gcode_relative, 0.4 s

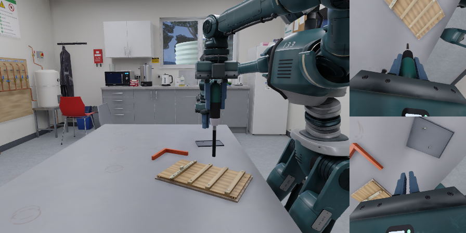R 383 -248 132, 1 0 -100, -76 -65 -1, 9. L 387 250 312, 0 1 -100, -100 -9 0, 30. Base. Camera 451 899 404, 8 -98 -19, -100 -8 -1

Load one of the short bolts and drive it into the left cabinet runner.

T1 G91 G1 X-28.1 Y-71.1 Z-4.4 A-0.1 B0.1 C-24.8 S9.5
T2 G91 G1 X0.0 Y0.0 Z0.0 A0.0 B0.0 C0.0 S0.0
